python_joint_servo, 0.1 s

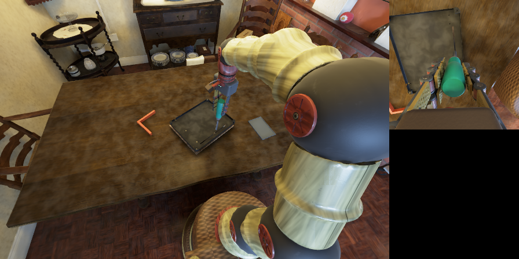R joints 7 -6 25 97 0 63 60, 511 -56 985, 1 -1 -100, -92 -40 -1, 33. Torso joints 55. Base. Camera 46 175 1536, 56 -13 -82, -22 -97 0
arm.servo_j([0.116, -0.107, 0.430, 1.699, -0.003, 1.106, 1.045])
arm.gripper.move(0.033)
torso.move(0.055)
base.move(0.000, 0.000, 0.000)

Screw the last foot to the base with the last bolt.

arm.servo_j([0.116, -0.112, 0.435, 1.707, -0.003, 1.097, 1.045])
arm.gripper.move(0.000)
